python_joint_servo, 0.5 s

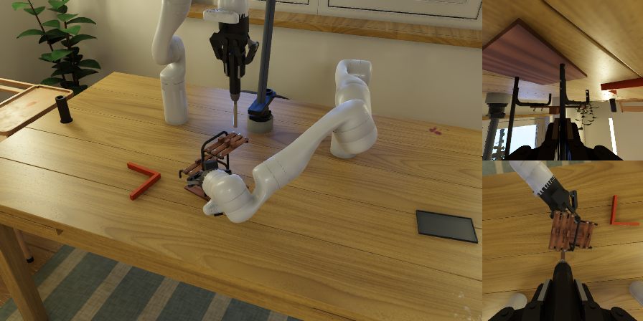R joints 65 25 25 61 -11 96 -49, 367 48 387, 0 0 -100, -11 -99 0, 30. L joints 171 -84 119 58 4 86 -68, 472 -6 96, -69 -59 -42, 64 -76 0, 6. Camera 1344 449 814, -77 -30 -57, -36 93 -1
right.servo_j([1.130, 0.440, 0.444, 1.067, -0.188, 1.676, -0.857])
right.gripper.move(0.030)
left.servo_j([2.982, -1.474, 2.079, 1.021, 0.067, 1.508, -1.188])
left.gripper.move(0.006)

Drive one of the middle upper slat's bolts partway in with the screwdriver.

right.servo_j([1.142, 0.475, 0.433, 1.004, -0.194, 1.698, -0.876])
right.gripper.move(0.020)
left.servo_j([2.980, -1.480, 2.085, 1.029, 0.077, 1.493, -1.180])
left.gripper.move(0.000)
